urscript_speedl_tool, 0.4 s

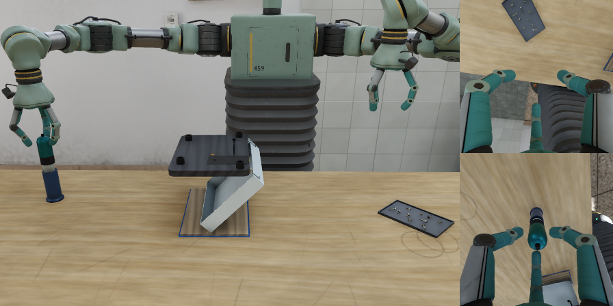R -497 335 961, 1 100 1, 79 -1 61, 50, tips 0 -33 147, 29 17 146, -29 17 147. L 396 254 977, -1 100 0, -79 0 -61, 78, tips 0 47 146, 41 -23 147, -41 -24 146. Base. Camera 515, 0 37 93, 100 1 0

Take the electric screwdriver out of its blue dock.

speedl(in_tool([-0.002, -0.002, 0.126, 0.00, 0.00, 0.00]), a=5) # right
rq_move(169) # right
set_thumb([0.000, 0.003, 0.000]) # right
set_index([-0.002, -0.003, -0.002]) # right
set_middle([0.003, -0.001, 0.000]) # right
speedl(in_tool([0.000, 0.000, 0.000, 0.00, 0.00, 0.00]), a=5) # left
rq_move(113) # left
set_thumb([0.000, 0.000, 0.000]) # left
set_index([0.000, 0.000, 0.000]) # left
set_middle([0.000, 0.000, 0.000]) # left
set_base([0.000, 0.000, 0.000])
